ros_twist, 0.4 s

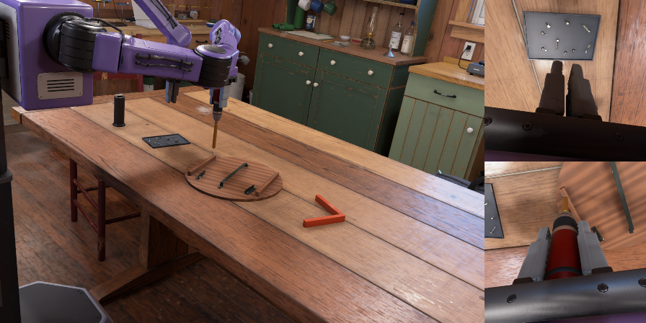R 567 -119 211, 0 0 -100, 15 -99 0, 31. L 528 99 161, -7 1 -100, -97 22 8, 10. Base. Camera -372 -1288 639, 62 68 -38, 76 -63 12

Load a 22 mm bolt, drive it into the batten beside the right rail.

right_twist: {linear: {x: 0.000, y: 0.000, z: 0.000}, angular: {x: 0.00, y: 0.00, z: 0.00}}
right_gripper: {position: 0.000}
left_twist: {linear: {x: 0.013, y: 0.041, z: -0.192}, angular: {x: 0.34, y: -0.19, z: 0.08}}
left_gripper: {position: 0.010}
cmd_vel: {linear: {x: 0.000, y: 0.000}, angular: {z: 0.000}}
